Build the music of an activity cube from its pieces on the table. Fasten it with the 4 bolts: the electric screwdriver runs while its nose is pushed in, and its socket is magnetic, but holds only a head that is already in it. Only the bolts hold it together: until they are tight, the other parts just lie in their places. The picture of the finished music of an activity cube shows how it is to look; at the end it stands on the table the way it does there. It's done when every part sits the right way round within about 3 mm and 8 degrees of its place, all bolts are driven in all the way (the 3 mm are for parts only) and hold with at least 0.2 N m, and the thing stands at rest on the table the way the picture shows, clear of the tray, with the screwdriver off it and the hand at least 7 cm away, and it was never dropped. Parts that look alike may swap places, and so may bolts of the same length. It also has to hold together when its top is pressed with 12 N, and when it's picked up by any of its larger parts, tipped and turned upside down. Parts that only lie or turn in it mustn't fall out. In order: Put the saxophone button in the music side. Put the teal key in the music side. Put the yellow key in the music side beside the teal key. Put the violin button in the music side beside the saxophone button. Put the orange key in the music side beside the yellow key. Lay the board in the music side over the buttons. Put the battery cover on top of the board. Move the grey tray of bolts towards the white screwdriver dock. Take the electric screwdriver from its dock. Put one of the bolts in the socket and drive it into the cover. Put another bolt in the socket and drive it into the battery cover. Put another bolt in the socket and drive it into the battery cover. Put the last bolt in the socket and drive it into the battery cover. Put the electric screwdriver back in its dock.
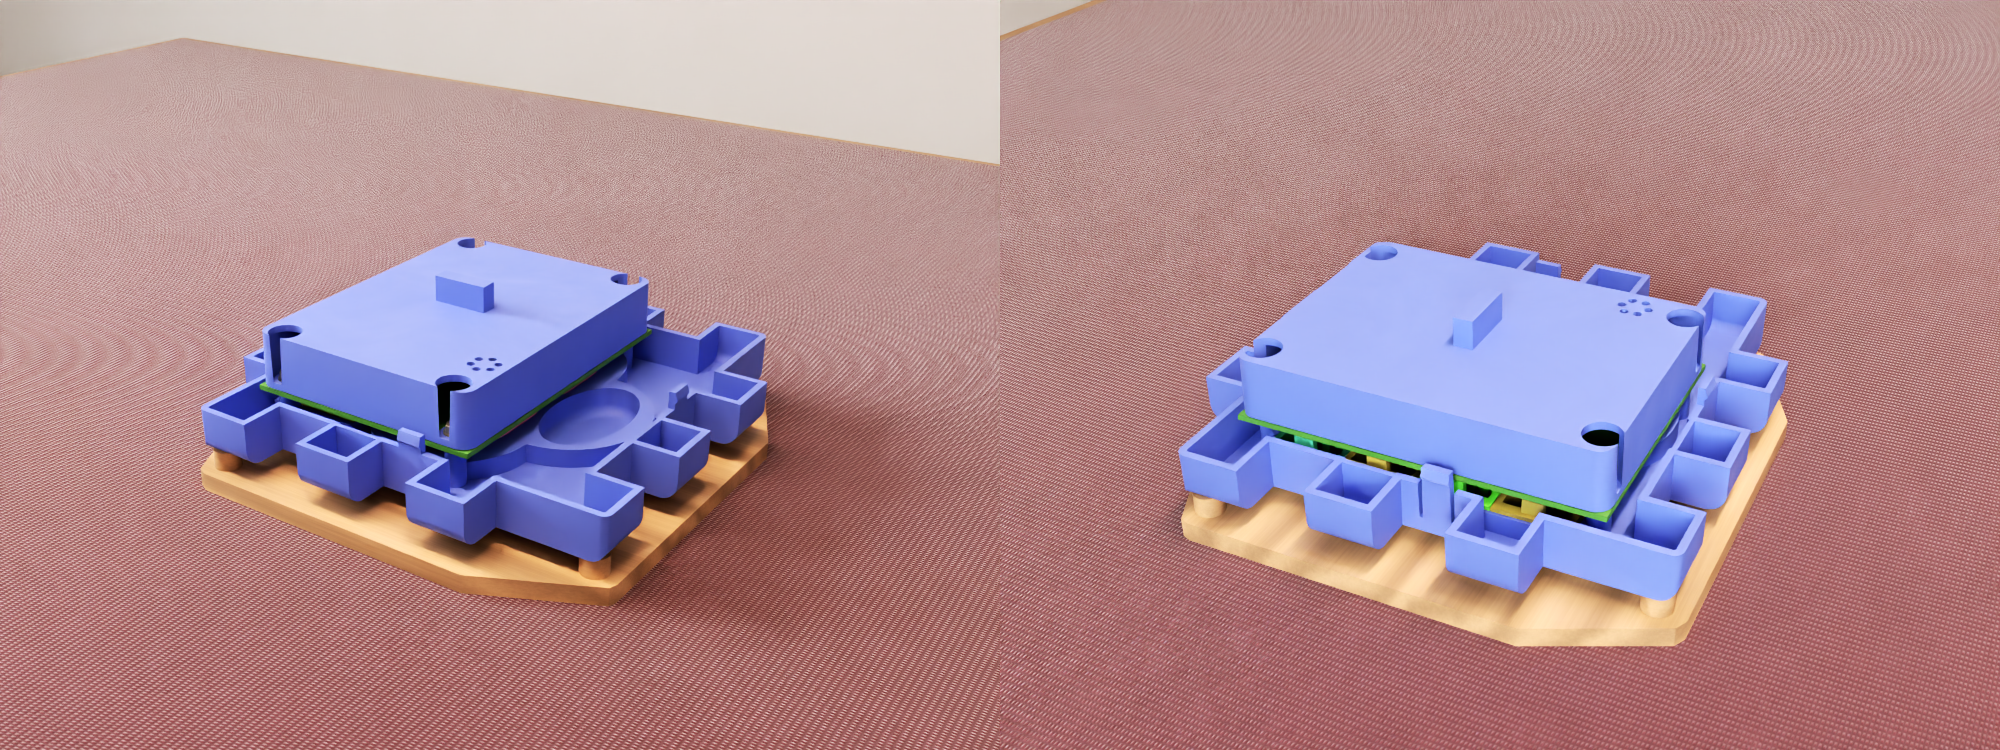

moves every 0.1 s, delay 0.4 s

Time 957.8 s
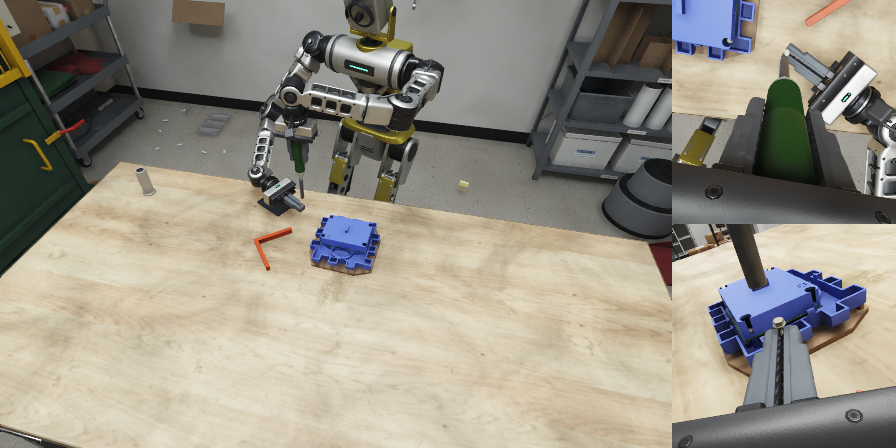C545 R474724492576512436436500424003e440695595 L473675494500600501405500532030e544634491

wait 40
L499501498
L498503496
L498506497
L499508498
L499508498
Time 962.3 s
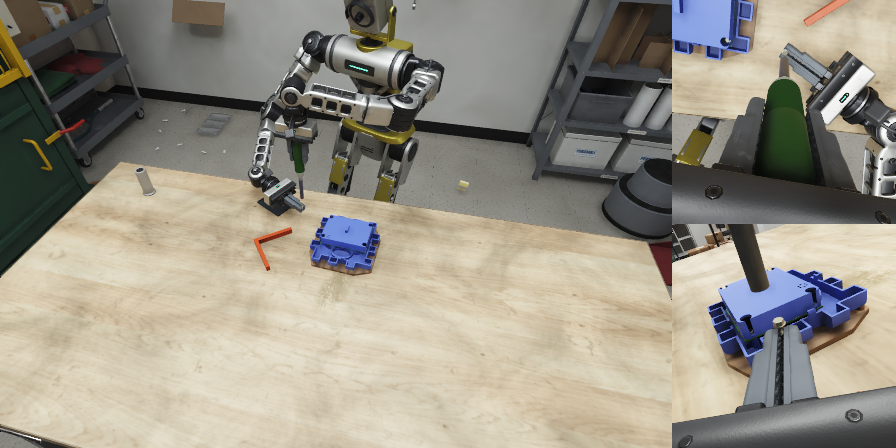C545 R474724492576512436436500424003e440695596 L473675494500600501405500532030e544634491

L500507499
L500505500
L500503500
L500502500
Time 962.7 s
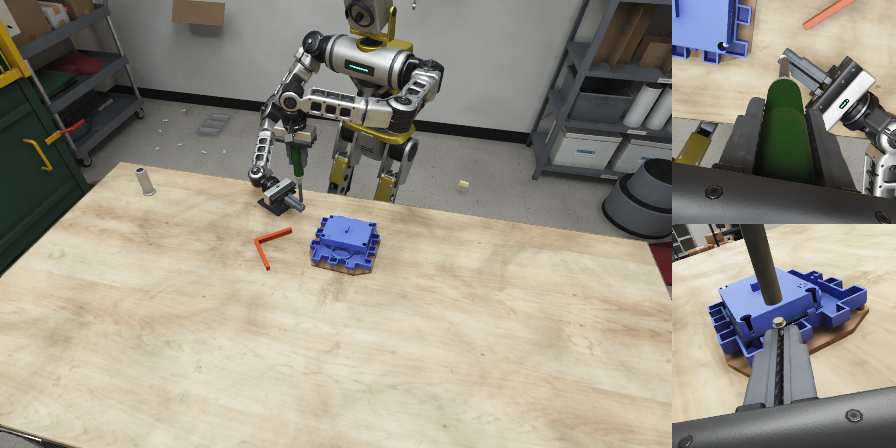C545 R474724492576512436436500424003e440695596 L473679492500600501405500532030e544636491

L501502500
L501502500
L500502501
L500501501500505500500
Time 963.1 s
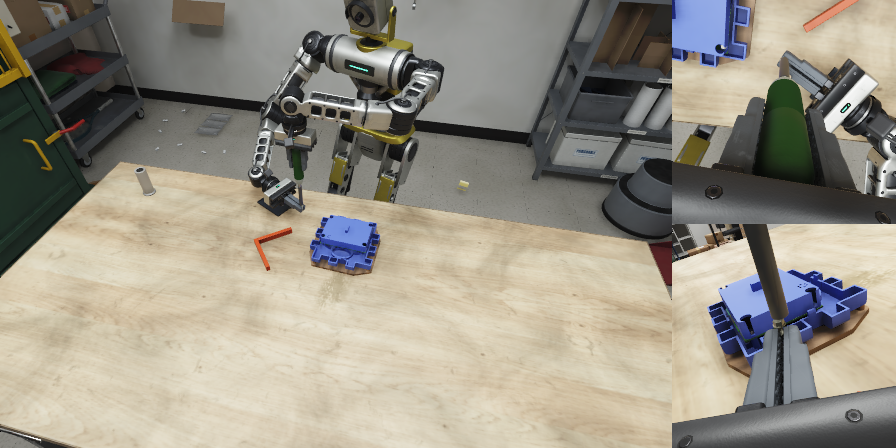C545 R474724492576512436436500424003e440695596 L473681492500600501405500532030e544637491

L500500500500513500500
L500500500500526500500
L499500500500539500500
L499500500500547500500
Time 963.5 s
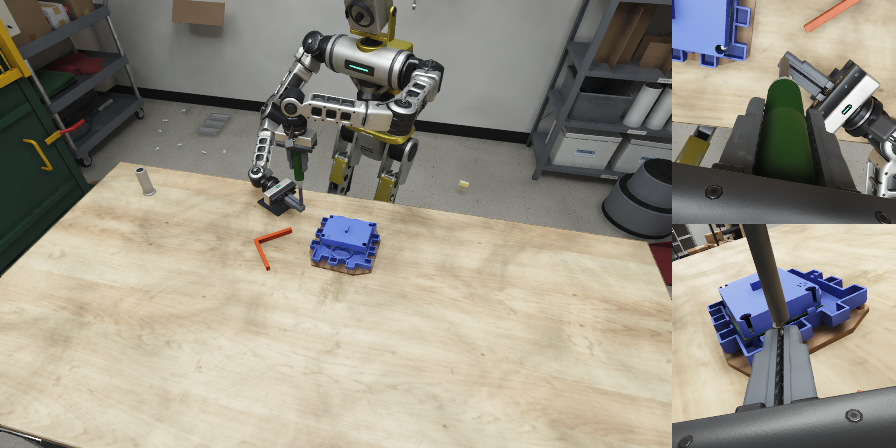C545 R473724492576513436436500424003e440695596 L473682492500600501406500535030e544638491

L500500500500549500500
L501501500500550500500
L500501500500551500500
L500501499500547500500
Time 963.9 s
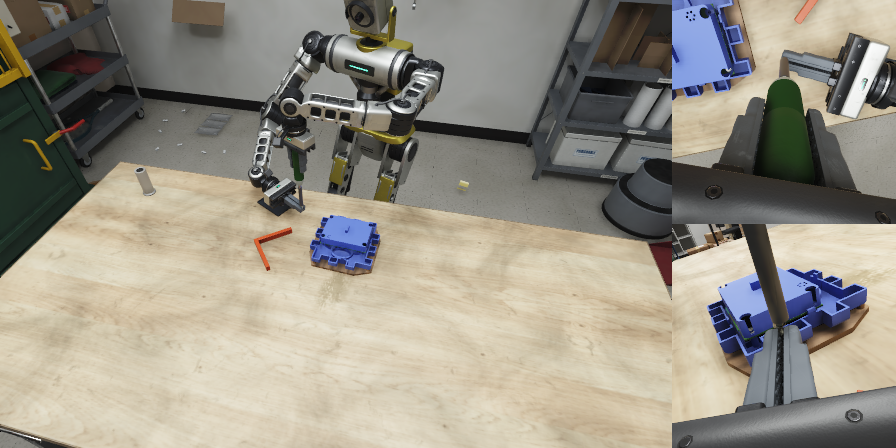C545 R473724492576513436436500424003e440695596 L472682492501600501430500572030e543637491

R500498500 L500502499500541501500
L500502500500526501500
hold
hold
